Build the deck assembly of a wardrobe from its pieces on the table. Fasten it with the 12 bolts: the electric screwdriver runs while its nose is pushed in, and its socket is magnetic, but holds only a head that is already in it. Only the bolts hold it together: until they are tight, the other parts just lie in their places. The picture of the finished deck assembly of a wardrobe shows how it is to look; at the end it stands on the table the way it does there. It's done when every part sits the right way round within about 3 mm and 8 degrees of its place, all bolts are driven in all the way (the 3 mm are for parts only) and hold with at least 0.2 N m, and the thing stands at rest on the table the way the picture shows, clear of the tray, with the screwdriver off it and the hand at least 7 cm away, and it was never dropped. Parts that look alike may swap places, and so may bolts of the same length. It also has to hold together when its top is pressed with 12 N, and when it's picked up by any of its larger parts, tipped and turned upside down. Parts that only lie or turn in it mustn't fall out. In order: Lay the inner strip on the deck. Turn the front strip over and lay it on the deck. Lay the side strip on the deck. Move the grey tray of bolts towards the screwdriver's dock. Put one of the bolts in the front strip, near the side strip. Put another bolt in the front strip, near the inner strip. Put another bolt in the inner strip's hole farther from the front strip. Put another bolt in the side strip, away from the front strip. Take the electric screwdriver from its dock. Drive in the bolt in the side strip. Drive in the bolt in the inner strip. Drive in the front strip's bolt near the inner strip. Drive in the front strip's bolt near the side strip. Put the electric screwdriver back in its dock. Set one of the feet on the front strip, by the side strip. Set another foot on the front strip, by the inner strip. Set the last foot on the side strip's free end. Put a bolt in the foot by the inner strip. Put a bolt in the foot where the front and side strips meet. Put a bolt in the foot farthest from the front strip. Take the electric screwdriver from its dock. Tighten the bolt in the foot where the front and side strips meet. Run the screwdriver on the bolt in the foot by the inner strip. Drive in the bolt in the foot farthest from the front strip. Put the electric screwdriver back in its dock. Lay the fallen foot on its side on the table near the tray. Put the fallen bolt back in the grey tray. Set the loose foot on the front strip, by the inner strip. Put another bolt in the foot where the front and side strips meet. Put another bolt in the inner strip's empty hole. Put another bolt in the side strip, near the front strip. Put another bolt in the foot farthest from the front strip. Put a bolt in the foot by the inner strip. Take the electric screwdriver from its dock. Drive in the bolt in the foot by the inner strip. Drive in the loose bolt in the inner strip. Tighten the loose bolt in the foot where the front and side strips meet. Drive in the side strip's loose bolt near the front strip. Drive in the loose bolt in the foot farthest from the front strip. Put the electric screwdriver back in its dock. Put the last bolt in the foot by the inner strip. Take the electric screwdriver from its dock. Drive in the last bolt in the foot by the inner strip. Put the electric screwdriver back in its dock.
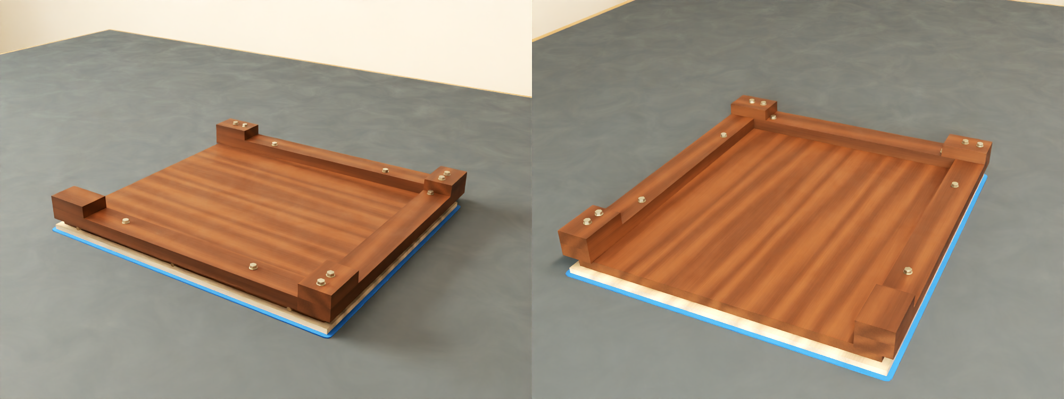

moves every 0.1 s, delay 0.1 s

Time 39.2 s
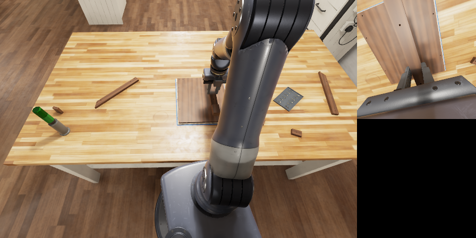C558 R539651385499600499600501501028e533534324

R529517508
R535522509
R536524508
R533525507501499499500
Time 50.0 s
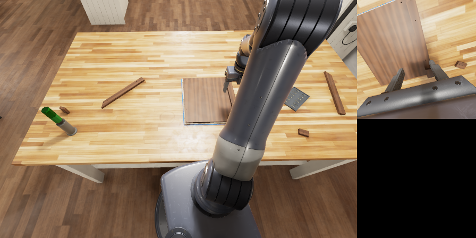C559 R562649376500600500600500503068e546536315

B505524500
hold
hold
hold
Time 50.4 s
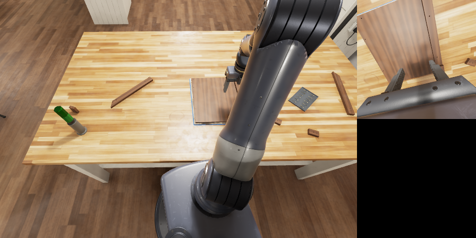C559 R565652376500600500600500503068e546539315

hold
hold
hold
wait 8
R497499500
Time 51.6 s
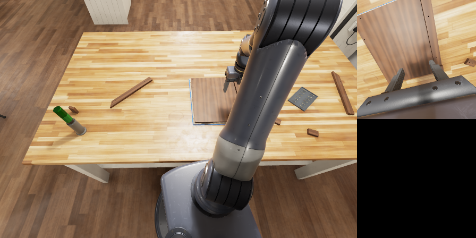C559 R564653376500600500600500503068e544539315

R492499501500502500500
R482500503500504500500
R472501505500505500500
R462500508500506500500
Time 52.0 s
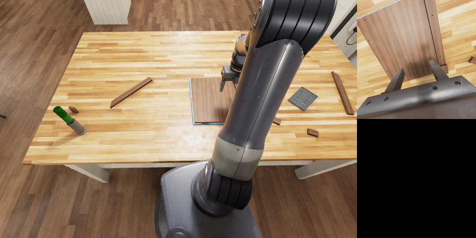C559 R556653378500600499600500498068e541539316

R456499510500508500500
R453500510501509500500
R452500509501509501500
R451500508500509501500
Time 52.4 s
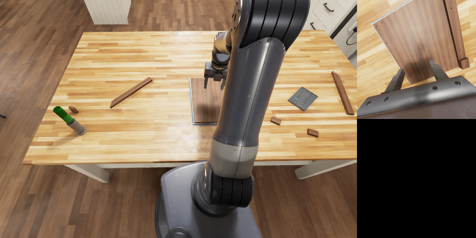C559 R539653382501600500599499487068e535539317

R449500508500510501500
R449500507500509500500
R450500508500509500500
R453500509501509501500
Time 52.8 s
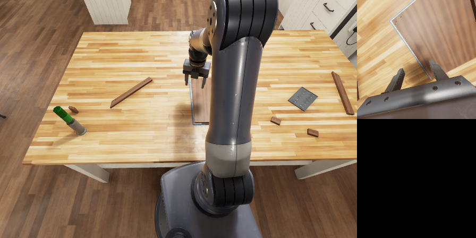C559 R517653385501600499596499473068e525541320

R452500511501509501500
R452500511500509501500
R451501511500509501500
R451500508500509501500
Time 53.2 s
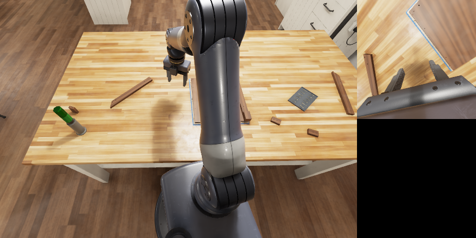C559 R495653390500600499591500459068e515545324

R451500506501509501500
R451500506501509500500
R451501508500509500500
R450501510500509501500
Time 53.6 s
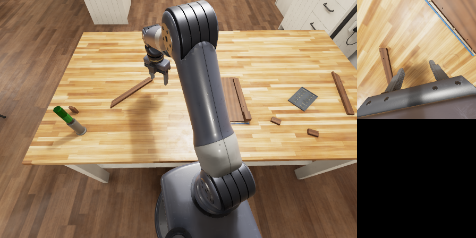C559 R473654394500600500585499447068e505551327

R452500511501509501500
R453498510501509501500
R453497509500509501500
R454498509500509501500
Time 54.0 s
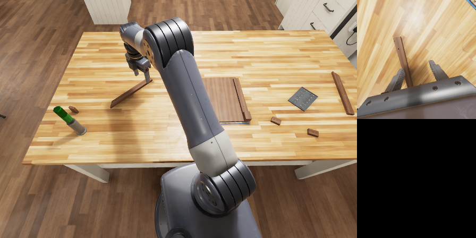C559 R449653399500600500575500434068e491564332

R462499508500507500500
R471498506501505500500
R482498503501504501500
R491499501
